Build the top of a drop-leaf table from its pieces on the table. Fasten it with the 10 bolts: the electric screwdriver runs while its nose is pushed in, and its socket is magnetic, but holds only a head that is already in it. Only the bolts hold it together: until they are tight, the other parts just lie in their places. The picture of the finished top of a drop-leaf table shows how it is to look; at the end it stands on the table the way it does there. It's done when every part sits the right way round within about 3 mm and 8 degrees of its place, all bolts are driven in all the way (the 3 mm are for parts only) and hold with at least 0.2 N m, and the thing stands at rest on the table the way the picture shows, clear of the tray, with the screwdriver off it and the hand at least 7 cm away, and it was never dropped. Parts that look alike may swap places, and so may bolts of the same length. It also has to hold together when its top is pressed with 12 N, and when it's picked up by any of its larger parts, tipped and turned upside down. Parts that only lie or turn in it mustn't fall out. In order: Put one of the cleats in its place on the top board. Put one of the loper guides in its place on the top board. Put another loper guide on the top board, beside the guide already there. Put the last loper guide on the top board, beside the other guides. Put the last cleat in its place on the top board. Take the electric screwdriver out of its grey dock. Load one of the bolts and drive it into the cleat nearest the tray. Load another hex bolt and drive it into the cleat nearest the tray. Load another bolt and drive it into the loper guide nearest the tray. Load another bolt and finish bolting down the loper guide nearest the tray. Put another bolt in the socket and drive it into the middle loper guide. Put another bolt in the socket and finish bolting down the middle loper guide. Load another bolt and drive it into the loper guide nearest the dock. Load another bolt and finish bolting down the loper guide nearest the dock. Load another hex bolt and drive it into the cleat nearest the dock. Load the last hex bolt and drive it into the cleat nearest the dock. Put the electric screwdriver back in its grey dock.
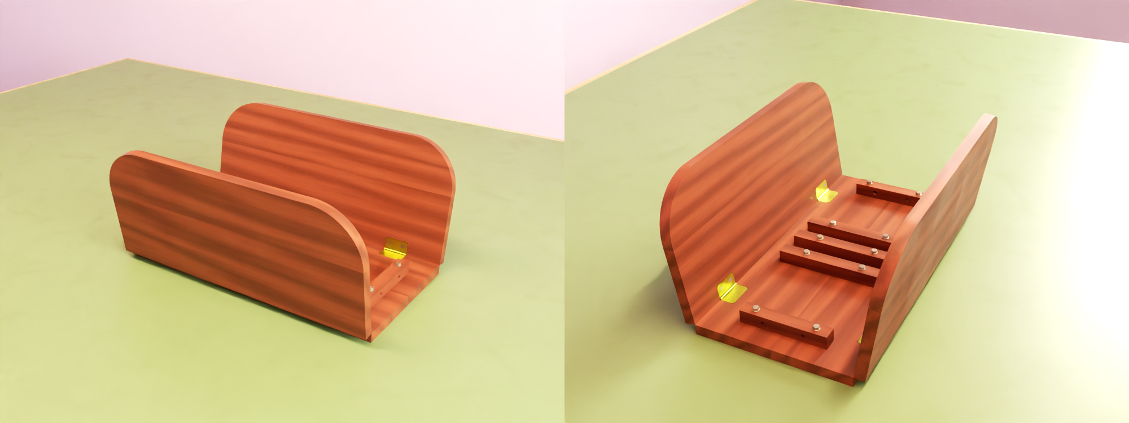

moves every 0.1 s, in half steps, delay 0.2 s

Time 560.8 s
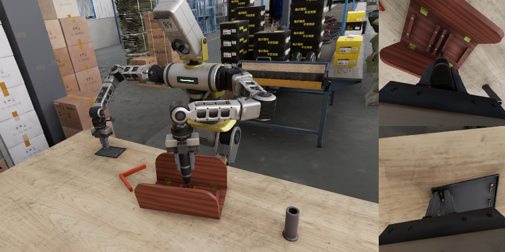C526 R363674566500600500592500461006e385583624 L483632439500600500600500498038e553585454

hold
hold
hold
hold
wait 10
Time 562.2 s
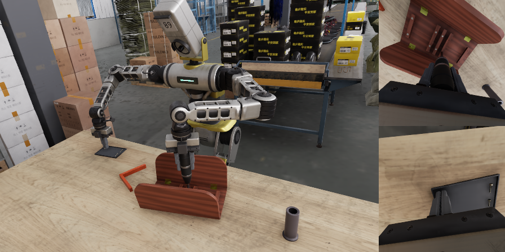C526 R363674565500600500592500461002e385583624 L483632439500600500600500498038e553585454

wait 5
R500500500 L501510502
R501482497 L501502502
R504460494499498498500 L501488502
R521456468493486488500 L501472502
R544470437483474474500 L501456502
R557484421475466469500 L485446510502490499500
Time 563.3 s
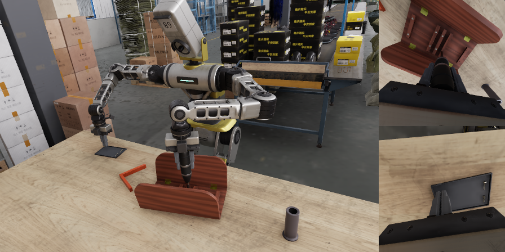C526 R364669564502600499593498463002e386581625 L483631439500600500600500498038e553584454

R561490411469462467500 L464448519500480500500
R564492407468462468500 L449458529500474500500
R565492409465462471500 L441470535500468500500
R563490410463464472500 L435476537500464500500
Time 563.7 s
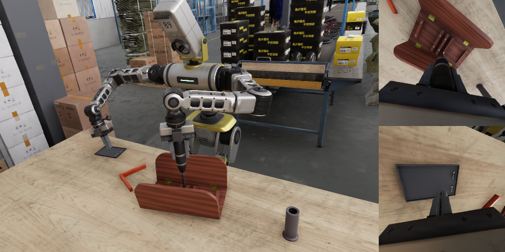C526 R377665546527595484595471491002e384588621 L478620442500600501600500508038e549580453

R560488409459466473500 L434476540498464501500
R561488411457468474500 L436476539498464501500
R564486412455470475500 L436476539500464500500e442466512
R563484410452474478500 L436476539501464502500
